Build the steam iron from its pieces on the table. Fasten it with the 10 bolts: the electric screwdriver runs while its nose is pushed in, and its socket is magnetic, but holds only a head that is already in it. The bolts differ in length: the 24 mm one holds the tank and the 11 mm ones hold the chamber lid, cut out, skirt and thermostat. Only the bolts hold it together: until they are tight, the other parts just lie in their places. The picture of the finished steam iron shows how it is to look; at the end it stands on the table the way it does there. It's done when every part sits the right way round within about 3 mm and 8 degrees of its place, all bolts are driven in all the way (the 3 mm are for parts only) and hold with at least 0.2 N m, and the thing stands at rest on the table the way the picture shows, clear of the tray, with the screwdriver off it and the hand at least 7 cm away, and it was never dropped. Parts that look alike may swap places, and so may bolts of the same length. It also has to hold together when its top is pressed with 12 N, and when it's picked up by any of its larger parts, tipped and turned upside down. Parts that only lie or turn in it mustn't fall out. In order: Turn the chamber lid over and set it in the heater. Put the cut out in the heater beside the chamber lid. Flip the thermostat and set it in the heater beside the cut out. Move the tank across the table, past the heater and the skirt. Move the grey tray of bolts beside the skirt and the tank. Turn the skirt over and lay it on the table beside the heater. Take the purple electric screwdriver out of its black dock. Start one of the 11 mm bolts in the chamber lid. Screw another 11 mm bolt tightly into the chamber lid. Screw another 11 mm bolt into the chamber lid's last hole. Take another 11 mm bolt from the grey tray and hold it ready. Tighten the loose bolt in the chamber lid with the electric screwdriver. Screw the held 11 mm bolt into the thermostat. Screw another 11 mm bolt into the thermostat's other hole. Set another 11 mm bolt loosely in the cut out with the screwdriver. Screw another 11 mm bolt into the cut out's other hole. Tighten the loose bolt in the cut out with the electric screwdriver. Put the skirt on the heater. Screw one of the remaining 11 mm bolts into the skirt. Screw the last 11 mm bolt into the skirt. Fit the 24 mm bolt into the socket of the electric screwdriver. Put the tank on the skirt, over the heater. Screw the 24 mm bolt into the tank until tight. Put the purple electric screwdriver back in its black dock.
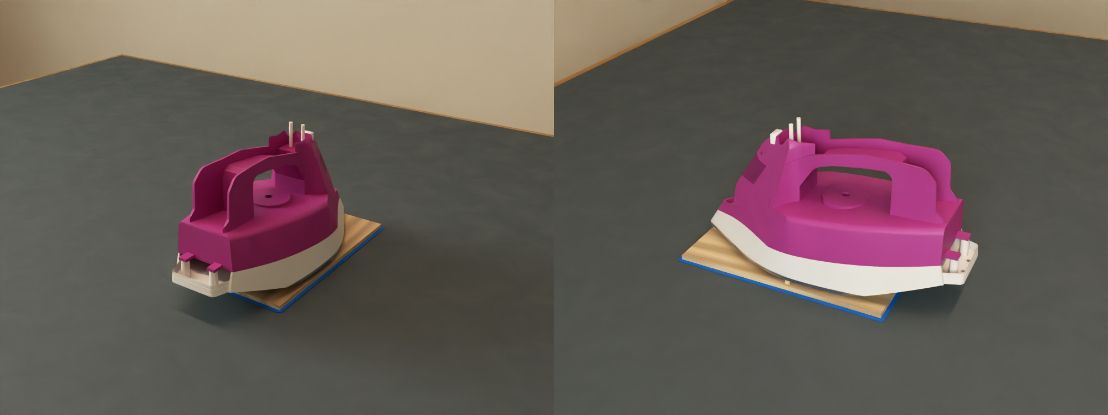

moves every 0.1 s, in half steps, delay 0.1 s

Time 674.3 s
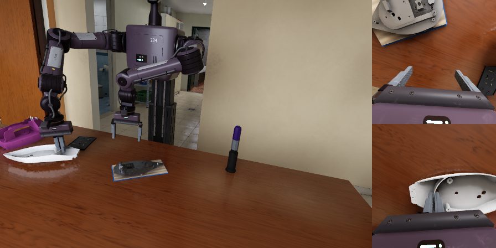C518 R374610456509600502404509472004e353496513 L440601481496600500400496500110e506505465

R516450500495500493500 L594470462
R538444497486498476500 L593472460
R562442497478494457500 L594472462e592468519
R574442495474494447500 L592470463
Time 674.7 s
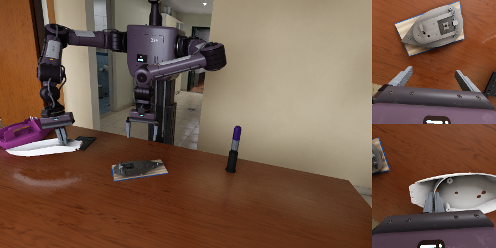C518 R381599455522598495407519470004e347492518 L460595472496600500400496500110e528499466

R578440493472494445500 L592470463
R580440493472494443500 L593472460
R580440493473494441500e476530544 L593474458
R578436493473494441500 L593474460e569480547
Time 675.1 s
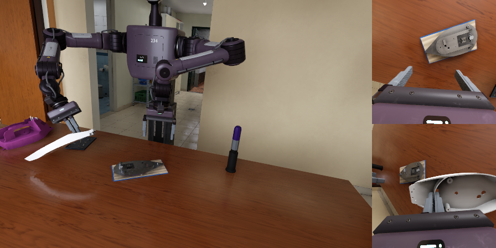C518 R397587453559578479422548459004e337495532 L480588464496600500400496500110e548493474

R576434497474494443500 L590472463
R574432497474494443500 L582472466
R573434500475494441500 L569478474
R567434500476494443500 L549484479
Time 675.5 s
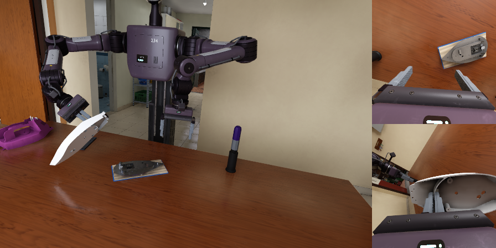C518 R414572452587541471450567445004e335503539 L499583456496600500400496500110e563489485

R561440501478494447500 L530488486498504498500
R547454501484496458500 L502492488489522492500
R531468502490498471500 L480492487478540485500
R514482502494500485500 L461490483467558483500e465486467
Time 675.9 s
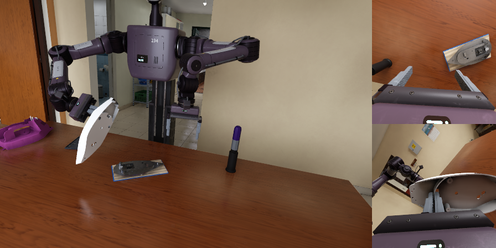C518 R426561452596505472477571434004e337515540 L503581452499600495401500511110e566489488

L452488479461570481500
L446484477455574484500
L445484480454574490500
L447486481455570498500
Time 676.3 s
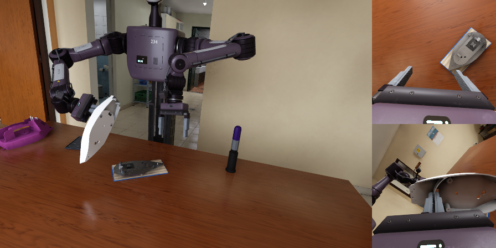C518 R427560452596500471480571433004e338519540 L492578446501593464421522557110e560487483

L449488483458566506500
L452488487463562509500e555518559
L452486489466556513500
L450484487468556517500
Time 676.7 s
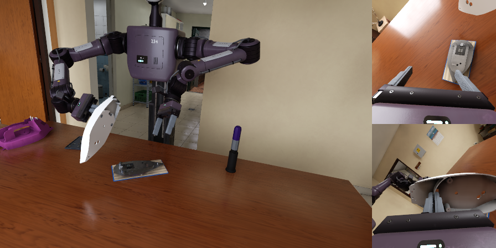C518 R427560452596500472480571433004e338519540 L481575443475579444454541579110e568490490

L444484488467562523500
L438478489464570531500
L438476491465576537500
L437474495470578543500
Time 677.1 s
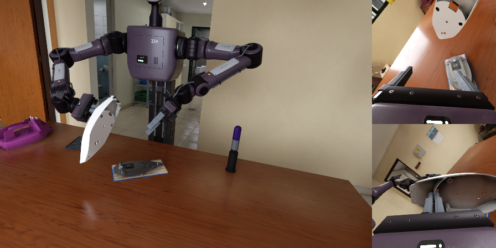C518 R427560452596500471480571433004e338518540 L467572440435557449485556582110e575494500

L437474501478578546500
L440476503485578549500
L442476506491578550500
L441476511497574547500
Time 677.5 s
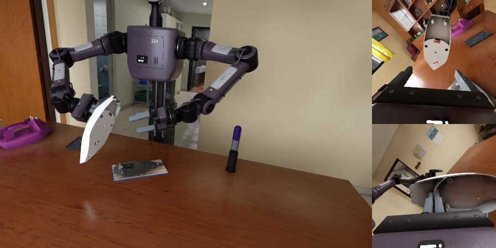C518 R427560452596500471480571433004e338518540 L454567440403523492509567574110e567498490

L434482518499556535500
L427490525501534522500
L437492523501516510500
L458496516
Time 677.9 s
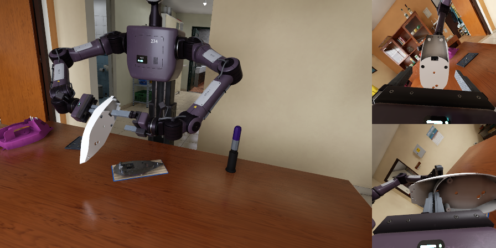C518 R427560451596500471480571433004e338518540 L439564443404500528520571568110e548512477

L481498507
hold
hold
L500498502
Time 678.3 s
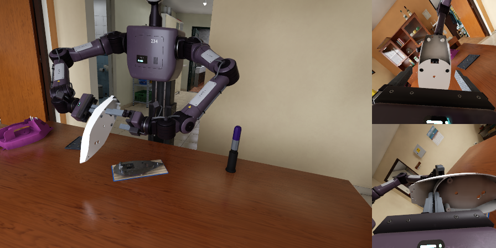C518 R427560452596500471480571433004e338518540 L435564444404500528520571568110e545513475

hold
hold
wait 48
L497498505
L485500510504498501500
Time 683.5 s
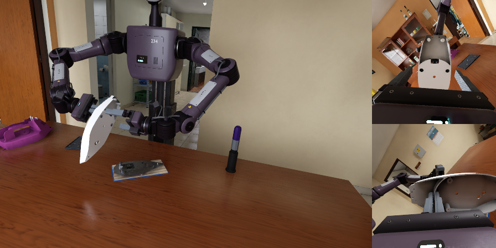C518 R427560452596500471480571433004e338518540 L435564444404500528520571568110e545513475

L478500513506498501500
L475500512504498499500
L477498509502498500500
L479498509
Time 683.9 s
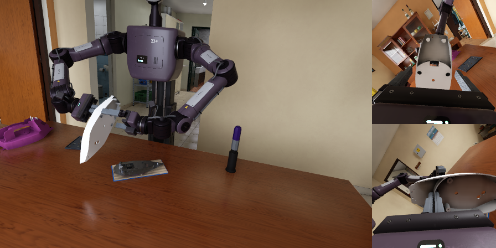C518 R427560452596500471480571433004e338518540 L430564446404499527519568571110e543514475

L481498509
L483498507
L487498506
hold
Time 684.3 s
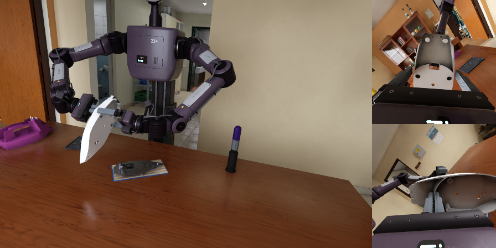C518 R427560452596500471480571433004e338518540 L426564447404499527519568571110e541515474

hold
L502500502500500500460
L502500502500500500460
L500498502500500500460
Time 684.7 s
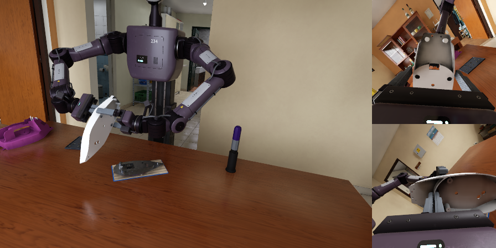C518 R427560452596500471480571433004e338518540 L426565448404499526519568571110e541515474

L500498502500500500460
L500498502500500500490
L500498502500500500490
L500498502500500500490
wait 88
R502498502498500500514
R502498502498500500512
hold
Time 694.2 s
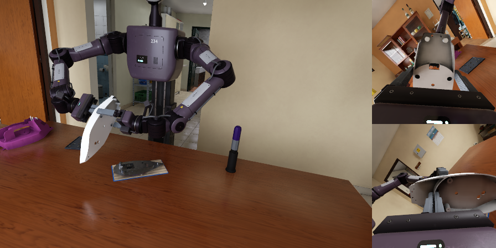C518 R427560452596500471480571432004e338518540 L426565447404499527519568571103e540515474

R501498504 L501498504500500500500
hold
hold
hold
R490500503
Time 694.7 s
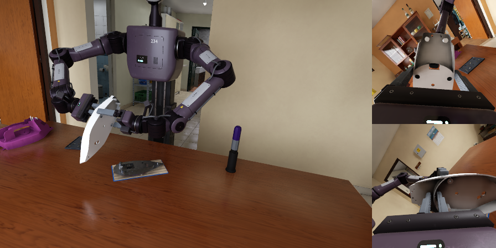C518 R427560452596500471480571432016e338518540 L426565448404499527519568571103e541515474

R479500507
R465498511
R456498516
R450498517
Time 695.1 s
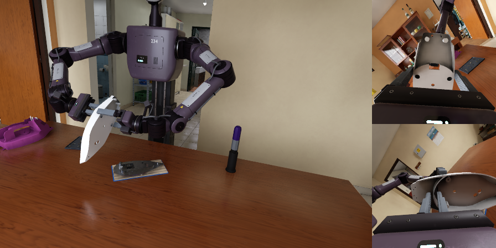C518 R423560453596500471480571432016e337518542 L426565447404499527519568571103e541515474

R450498517500498500500
R460498514
R471500512
R476506516504500512500 L503490510498490488500
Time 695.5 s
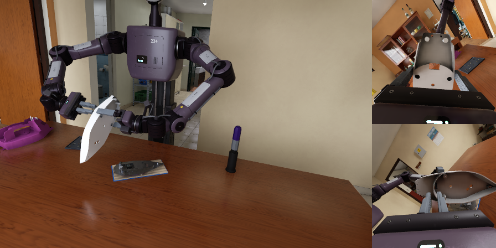C518 R412560456596500472480571432016e334515547 L426565448404499527519568571103e541515474

R473512524508500525500 L505480521498476472500
R459520538512500543500 L511472531497466462500
R445532552516500558500 L513472536496462456500
R432536558520500568500 L515478536499460454500
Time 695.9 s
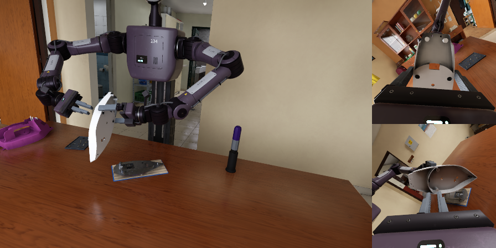C518 R405563461594519472467570436016e331506552 L426561451402517511519565573103e550502475

R420540564523500574500 L515488534503460453500
R414540565523498575500 L517498534507462452500
R414538565523498575500 L517504534510462454500
R413534567523498577500 L519506536514460456500
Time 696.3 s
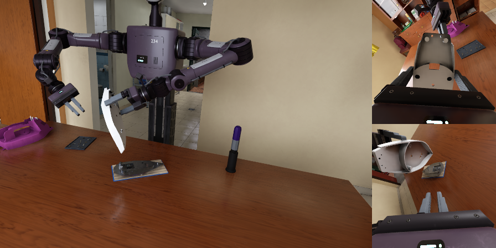C518 R388571474571568479434552446016e328493560 L430559459415550484518557580103e557490479

R411532569525500577500e504468483 L520506538516460455500e423440459
R420526562522500570500 L520506540518460457500
R431520552519500560500 L520506542522458458500
R449514538514498544500 L520516542525458462500
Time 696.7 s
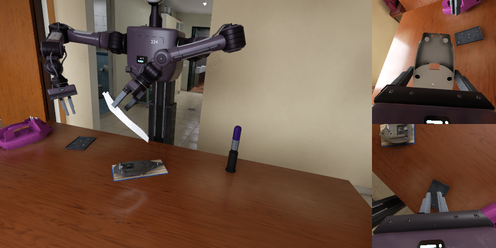C518 R369578488524597493414518452016e328487559 L434561467444577470509542590103e542479472

R467508525509498531500 L520530544527458464500
R486504514505500518500 L518554542528464470500
R497500507 L514578538527470476500e419528481
L513594534523474480500
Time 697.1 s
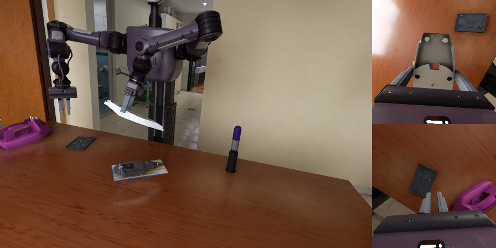C518 R361581494500600500412500452016e329485555 L439567475475593475490523597103e519473467

L512598531522476483500
L513598533522476485500
L511594533522476487500
L510590529518480487500
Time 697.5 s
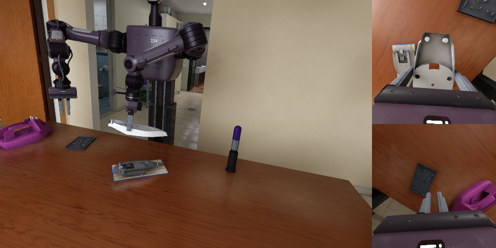C518 R361581494500600500412500452016e329484555 L441589482492599489473509596103e506485464

L509582519515486490500
L506564511
L505542505502498500500
L504520501
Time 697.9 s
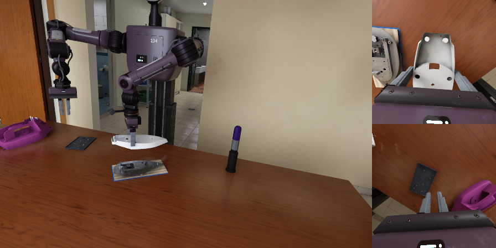C518 R361581494500600500412500452016e329484555 L442607486500600499463501593103e501498464

L502506500
hold
hold
hold
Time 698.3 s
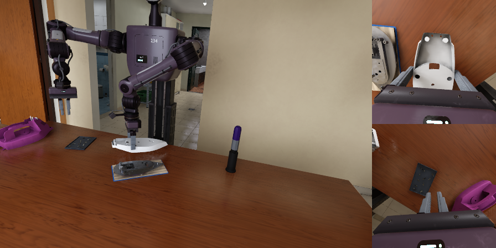C518 R361581494500600500412500452016e329484555 L442610486500600499463501593103e500500465

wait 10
L504506501
L504518501500502498500e486506502
L505524503499502496500
L502518502
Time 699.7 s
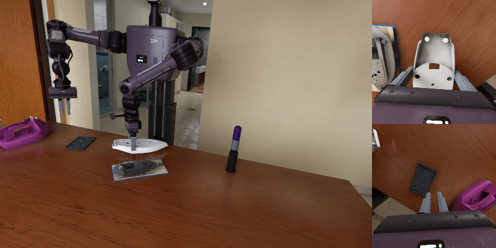C518 R361581494500600500412500452016e329484555 L443612486501600499463501593103e499501465

L504512501
L504512501
L502508502
hold
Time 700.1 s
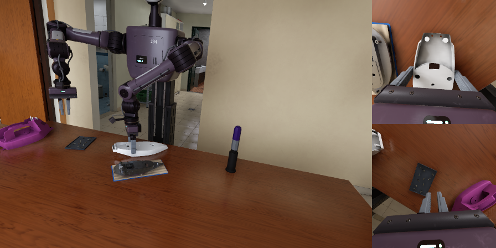C518 R361581494500600500412500452016e329485555 L443616486502600499464502593103e498503465

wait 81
L502500502500500500514
hold
hold
hold
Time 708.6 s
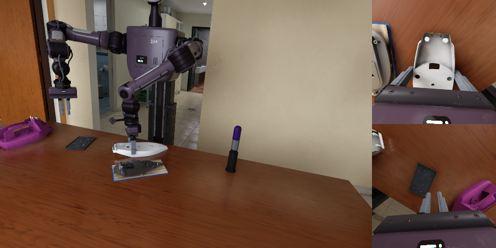C518 R361581494500600500412500452016e329485555 L443616486502600499464502593103e497503465

hold
hold
L502490500
L500474500
